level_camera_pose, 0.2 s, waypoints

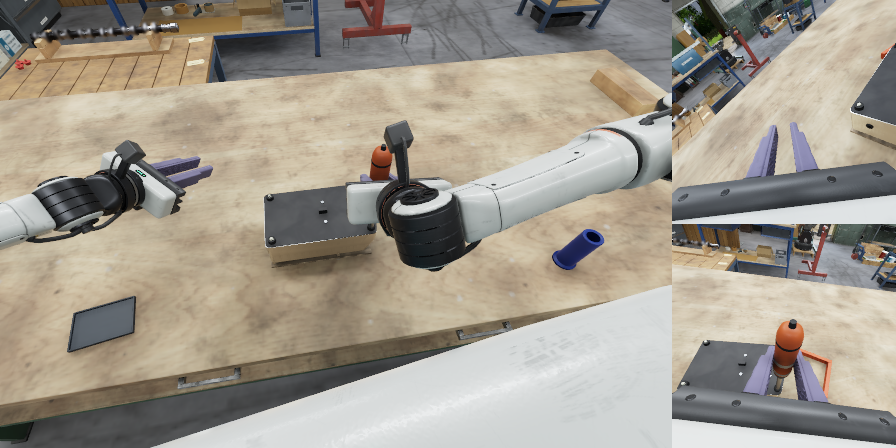R 71 390 370, -6 59 80, 100 0 7, 32. L -288 452 469, 29 51 81, 81 32 -49, 22. Base. Head -16 55. Camera 1361, 0 81 58, 100 0 0
R518597342494559580600500507032 L428613367529551581581532451022 B500500500 E500500

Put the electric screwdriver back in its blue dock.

R518599342494560580600500507000
